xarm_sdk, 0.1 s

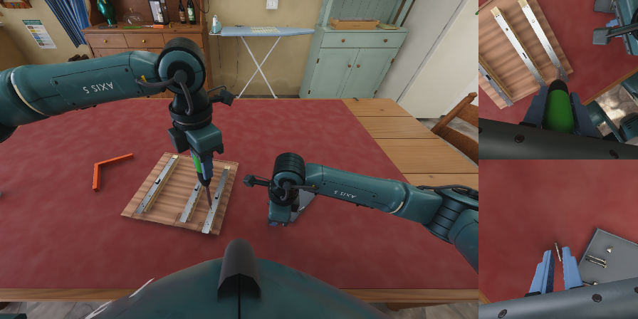R 368 -100 28, 2 1 -100, 98 -19 1, 14. L 385 79 225, -1 0 -100, -80 -60 0, 31. Base. Head 0 45. Camera 111 0 524, 71 0 -71, 0 -100 0
right.set_servo_cartesian([368.0, -100.3, 28.3, 179.2, -0.7, 78.9])
right.set_gripper_position(105)
left.set_servo_cartesian([384.6, 79.2, 224.7, 179.7, 0.3, -53.1])
left.set_gripper_position(236)
base.move(0.0, 0.0, 0.0)
head.move(0.0, 44.9)

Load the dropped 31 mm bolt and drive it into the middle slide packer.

right.set_servo_cartesian([367.9, -100.3, 28.4, 179.2, -0.7, 78.9])
left.set_servo_cartesian([384.5, 79.2, 225.5, 179.8, 0.3, -53.1])
left.set_gripper_position(1)
head.move(0.2, 44.9)
